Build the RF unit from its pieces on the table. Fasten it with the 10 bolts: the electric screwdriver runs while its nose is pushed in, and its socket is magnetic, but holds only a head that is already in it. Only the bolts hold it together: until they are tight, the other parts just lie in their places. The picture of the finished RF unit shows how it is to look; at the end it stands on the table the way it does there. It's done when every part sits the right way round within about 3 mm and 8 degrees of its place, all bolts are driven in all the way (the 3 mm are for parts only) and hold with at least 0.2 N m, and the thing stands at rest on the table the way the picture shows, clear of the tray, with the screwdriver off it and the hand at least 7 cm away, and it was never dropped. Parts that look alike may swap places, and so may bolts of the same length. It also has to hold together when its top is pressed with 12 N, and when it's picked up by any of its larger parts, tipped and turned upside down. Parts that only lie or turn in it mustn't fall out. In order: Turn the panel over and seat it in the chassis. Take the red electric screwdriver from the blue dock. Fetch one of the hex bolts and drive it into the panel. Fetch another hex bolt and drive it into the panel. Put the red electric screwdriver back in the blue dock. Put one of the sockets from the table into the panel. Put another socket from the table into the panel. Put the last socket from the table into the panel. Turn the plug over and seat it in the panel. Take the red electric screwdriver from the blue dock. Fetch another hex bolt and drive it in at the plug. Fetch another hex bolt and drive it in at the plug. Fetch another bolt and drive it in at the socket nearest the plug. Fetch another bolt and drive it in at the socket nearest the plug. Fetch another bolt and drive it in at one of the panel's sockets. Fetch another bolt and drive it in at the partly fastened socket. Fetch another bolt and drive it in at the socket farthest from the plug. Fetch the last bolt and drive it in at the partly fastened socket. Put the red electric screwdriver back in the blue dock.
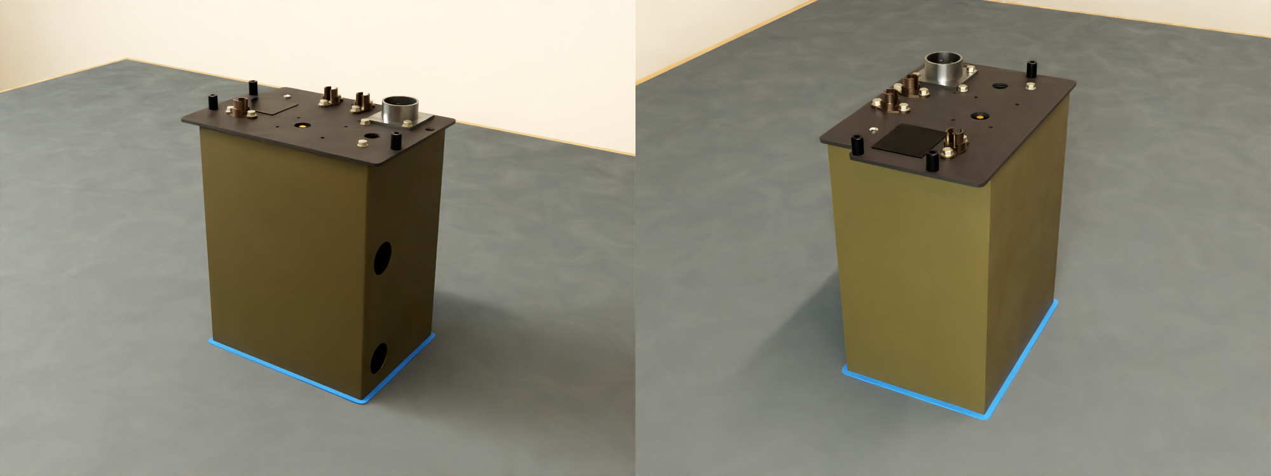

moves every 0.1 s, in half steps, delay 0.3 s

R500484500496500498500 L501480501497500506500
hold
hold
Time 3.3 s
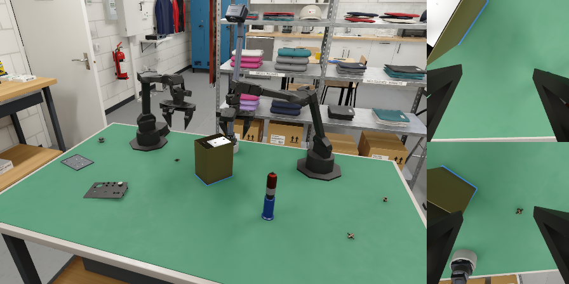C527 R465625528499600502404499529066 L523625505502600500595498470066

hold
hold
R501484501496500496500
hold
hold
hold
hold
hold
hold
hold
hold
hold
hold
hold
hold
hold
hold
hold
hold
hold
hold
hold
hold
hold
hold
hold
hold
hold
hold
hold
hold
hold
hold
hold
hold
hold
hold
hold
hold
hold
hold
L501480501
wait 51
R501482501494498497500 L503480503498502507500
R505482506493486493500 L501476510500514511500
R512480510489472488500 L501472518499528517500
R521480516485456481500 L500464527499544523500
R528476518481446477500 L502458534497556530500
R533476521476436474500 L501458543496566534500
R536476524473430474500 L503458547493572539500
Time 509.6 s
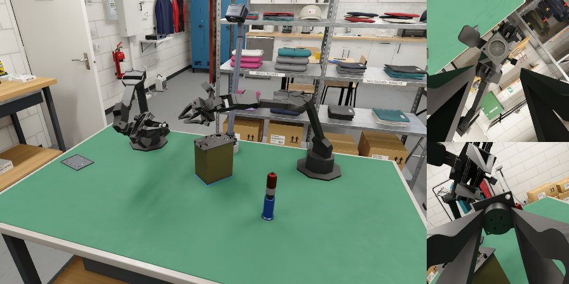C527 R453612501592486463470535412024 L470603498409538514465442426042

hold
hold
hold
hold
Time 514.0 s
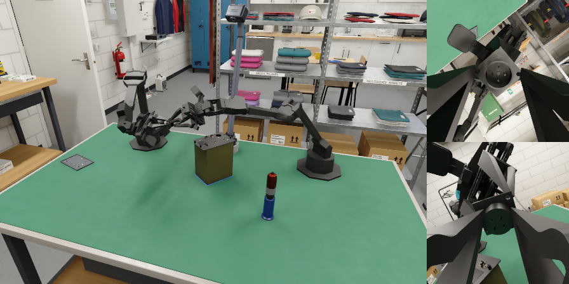C527 R457610502592482465472532410024 L460608500409539513465443426042

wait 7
L503466509500502506460
L503466509500502506460
L501468507500500506463
L503468506498500507500
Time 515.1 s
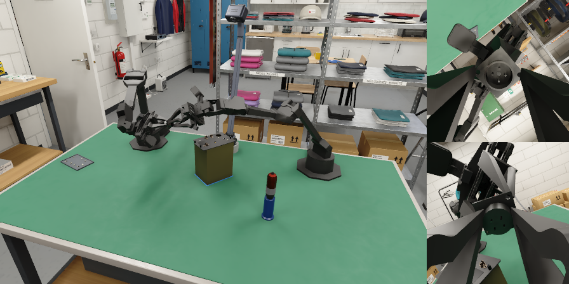C527 R457610502592482465472532410024 L459608501409539514465443426042

R500478500
hold
hold
hold
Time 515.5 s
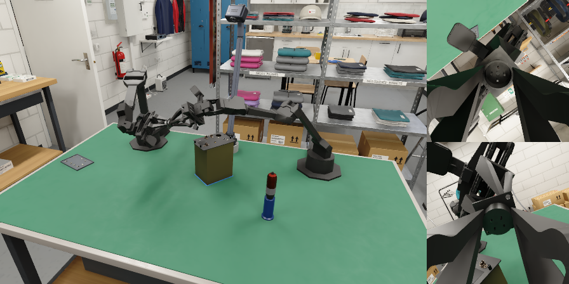C527 R457610502592482465472532409024 L459608501409539514464443426025

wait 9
R500478500493500498518
hold
hold
hold
hold
hold
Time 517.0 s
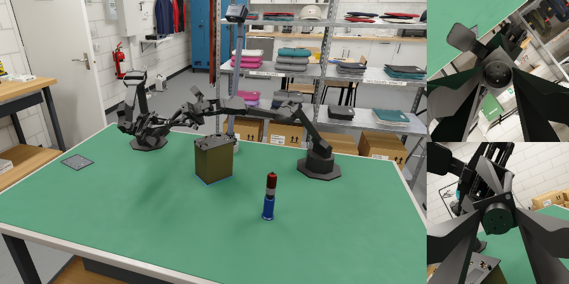C527 R457610502592482465472532409037 L459607501409539514464443426025

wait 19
R487480507
R468482516492500500500 L503468509
R444500519488502508500 L512464516490504504500
R424522518486506521500 L526458528479510498500
R413548510482508539500 L544464541462520486500
R412572497478508553500 L562462555448526477500
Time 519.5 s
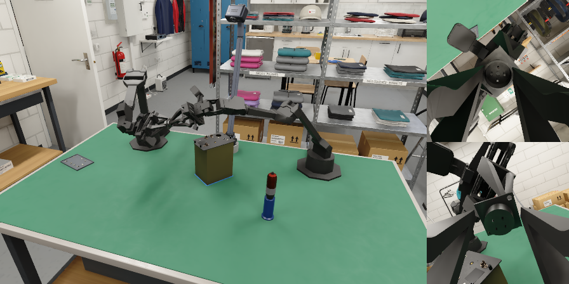C527 R456609503592482466473532409042 L459608501409539514464443426025

R412586494476506563500 L577468562439532469500
R410594494478504567500 L590476567434536461500
R405592498481502567500 L602484572435536454500
R401588502482500566472 L612488576435536448500
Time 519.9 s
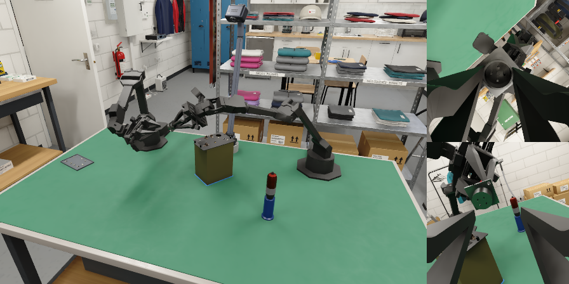C527 R444619504593495464466521409042 L463611503414550515453437438025

R396584506482498563500 L617488585440532444500
R392582510484496562500 L617490591441530443500
R390578514485494560500 L614494593445526444500
R388572517488492560500 L610498592448524444500
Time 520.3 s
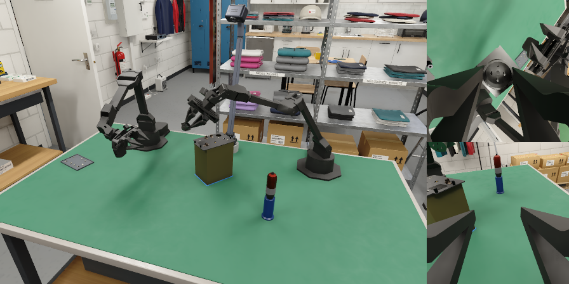C527 R431635504589525462461499408041 L476616513434575508426439471025

R385568520489490559500 L599506583451522447500
R380562521491488558500 L586514575454522450500
R377558527492486556500 L573514564459520459500
R376554531494486555500 L562510552466518466500
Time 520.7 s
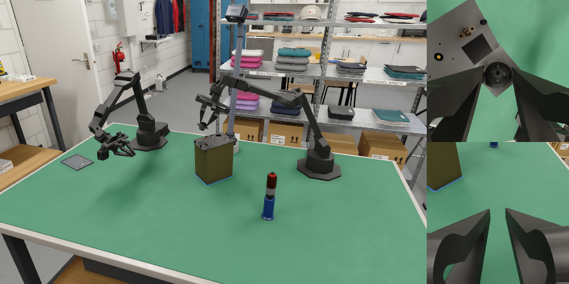C527 R414650507578550463468481407014 L493621526464593491407464499025

R374550538495484554500 L548504537474512478500
R372546542498482554500 L533496524
R371540543499482552500 L521492514
R371536546501480551500 L512488508
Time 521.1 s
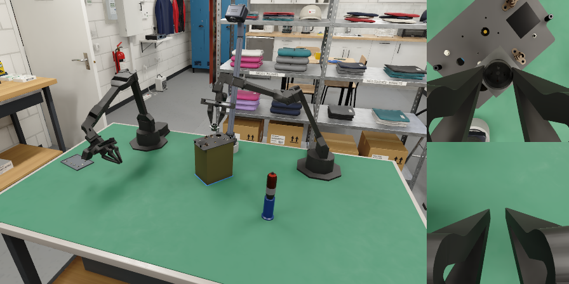C527 R397661512563570467482471406014 L504627538489596473401493516025

R372530550502478550500 L510482505497500508500
R372526553505478550500
R372522556507476548500
R372518559508476547500
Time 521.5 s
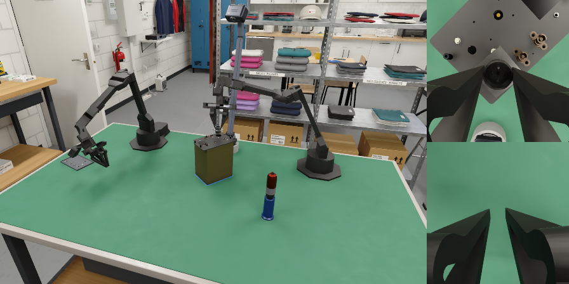C527 R378670520545585473501470405014 L508632541496594466402502519025

R373514563510474546500
R374508565513474543500 L504466502
R383504562513476540500
R394500560511478536500
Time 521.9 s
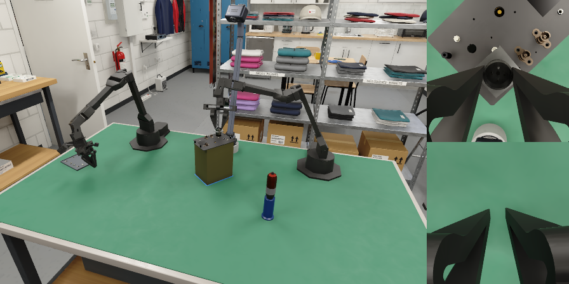C527 R359675530525595482520477405014 L508633541496594465402503519025

R412502555510480529500
R429508550510482523500
R452518536509488516500
R472524523
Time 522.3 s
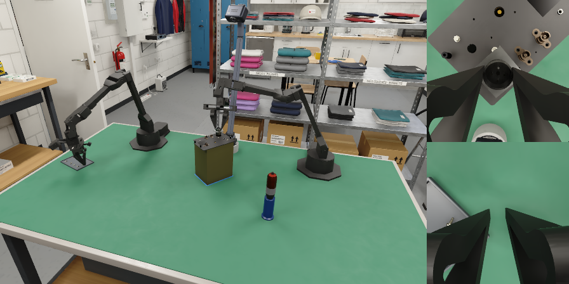C527 R342678540507599492537490408014 L508633541496594465402503519025

R488522511
hold
hold
hold
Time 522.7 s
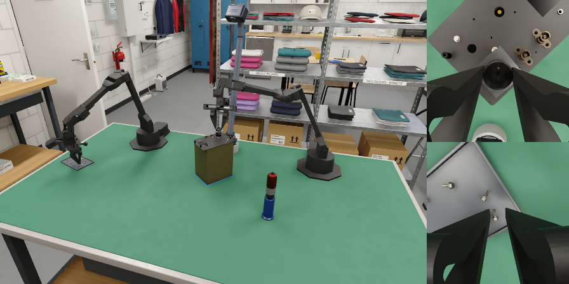C527 R334681547498600498544499410014 L508633541496594465402503519025

hold
hold
hold
hold
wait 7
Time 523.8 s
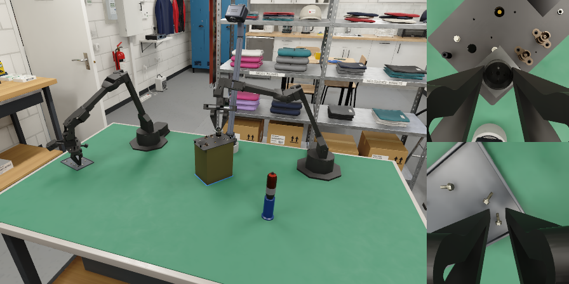C527 R334683547497600498545499411014 L508633541496594465402503519025

hold
hold
hold
hold
R494494500
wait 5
L506470503
L504474504
L505478506
L505478506
L505478506
L504476504
L504474504
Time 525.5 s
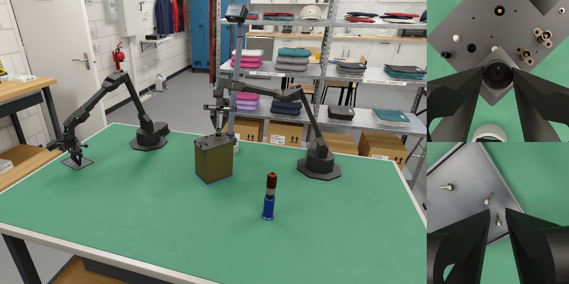C527 R334683547497600498545499411014 L508634541496594465402503519025

L504472504
L505472506
L507474507
L505474509
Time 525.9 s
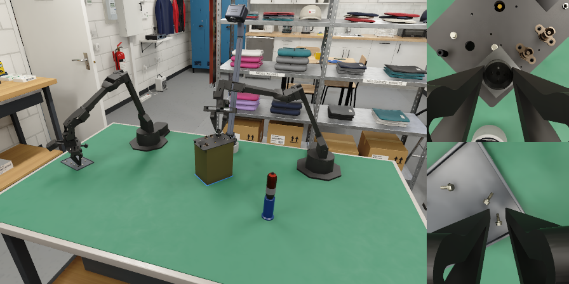C527 R334683547497600498545499411014 L508636541496594465402502519025

hold
L504474510
L502476511
hold
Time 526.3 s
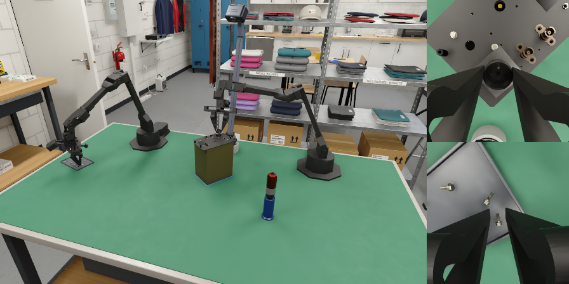C527 R334683547497600498545499411014 L508636542495594465402502518025

L502476511
L504476507
L504478502
L504480502
L504480499
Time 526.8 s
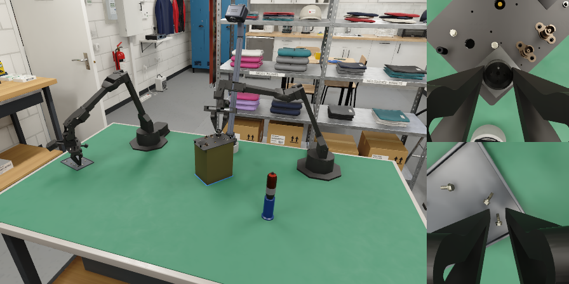C527 R334683547497600498545499411014 L508636542495594465402502518025

hold
hold
hold
hold
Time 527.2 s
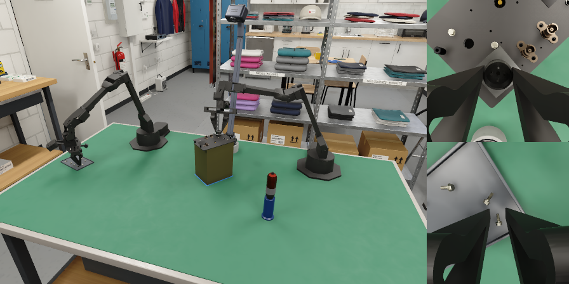C527 R334684547497600498545500411014 L508637542495593465402502519025

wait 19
L503468500504500507500
L501464499507500510500
L499460496512502510500
L499460496515502510500
L499462496518502511500
L500466494517500509500
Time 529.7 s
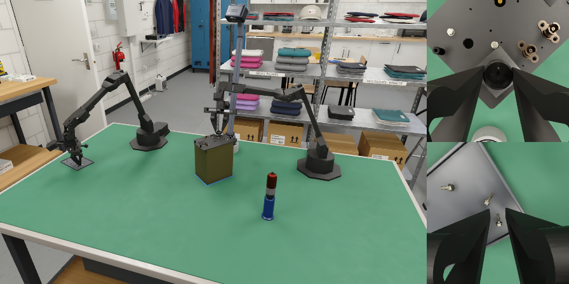C527 R334684548498600498545500411014 L508638542495594466402502519025

L503474494515498508500
L502482496510496507500
L497490497505492506500
L497488500503490506500
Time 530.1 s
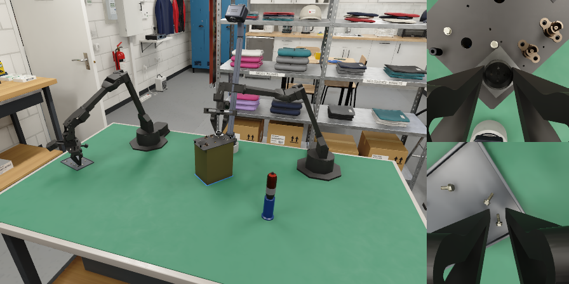C527 R334684548498600498545500411014 L508639542496596473402501519025

L497486500503490506500
L497486500501492504500
hold
hold
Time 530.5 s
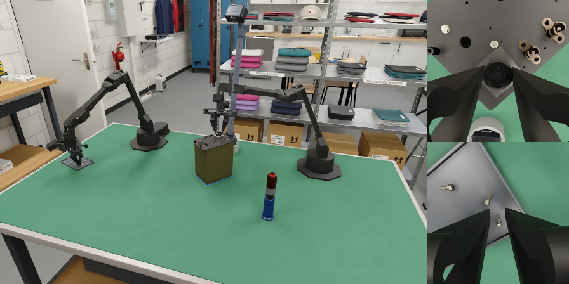C527 R334684548498600498545500411014 L508639541496597477401500517025

hold
hold
hold
hold
hold
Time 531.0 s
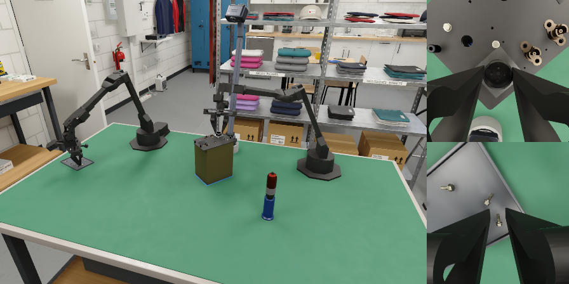C527 R334684548498600498545500410014 L508639541496597477401500514025

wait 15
L496486498501498504515
L496486498501498504514
L496484498
hold
hold
hold
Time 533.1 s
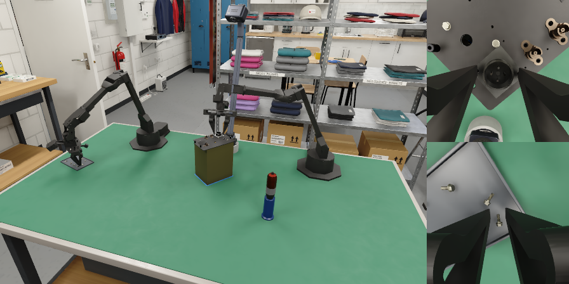C527 R334684548498600498545500410014 L508640542497597477401500514039

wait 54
L496480498
L497468500500500506500
L500450503498502504500
L515430484493496507500
L533420456484486509500
L555420427475478515500
L576422405470472517527
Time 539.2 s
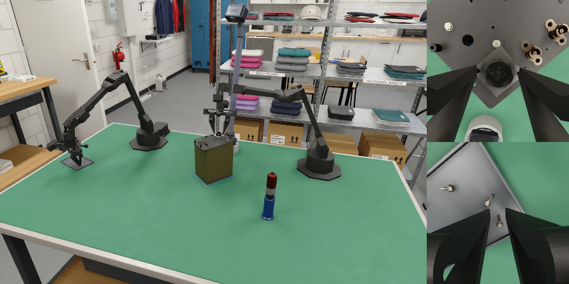C527 R334684548498600498545500410014 L508638542497597477401500514039

L588442391464470517500
L592460387461470517500
L592478390458474517500
L592490393456478517500
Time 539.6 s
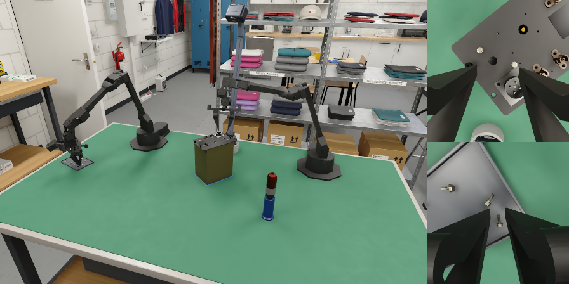C527 R334684548498600498545500410014 L515631534498594467400499506039

L590504392454482515500
L587516394451486515500
L583524396449492512500
L580528398449498509500
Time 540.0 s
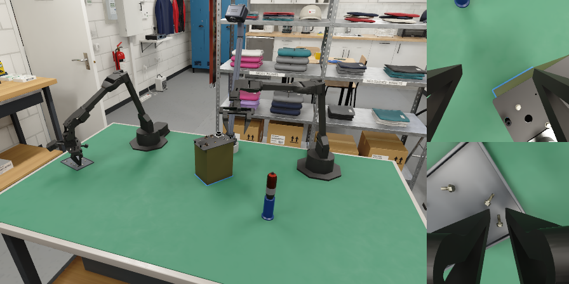C527 R334684548498600498545500410014 L528629518499585447401493491066

L576530402449508507500
L574530407449514504500
L571526415453520500500
L566524427458524496500
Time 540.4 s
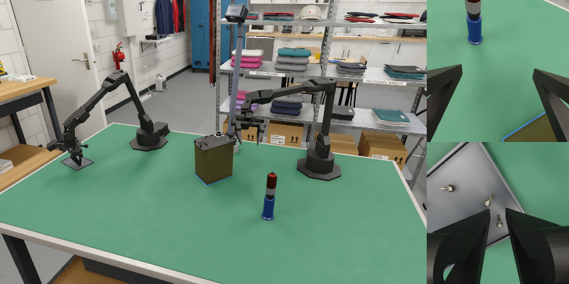C527 R334684548498600498545500410014 L541636502499568427402485488066

L560518441463526493500
L554516455469526490500
L544512468476524492500
L536510477482520492500
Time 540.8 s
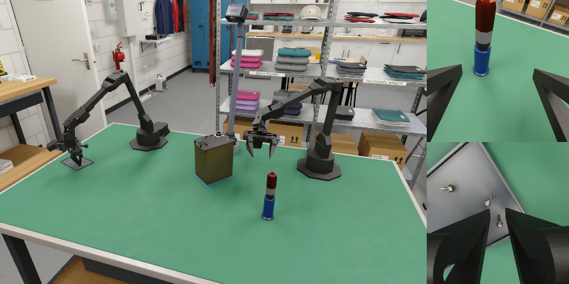C527 R334684548498600498545500410014 L552643489493548413401485500066

L525502485489514497500
L514496492
hold
hold
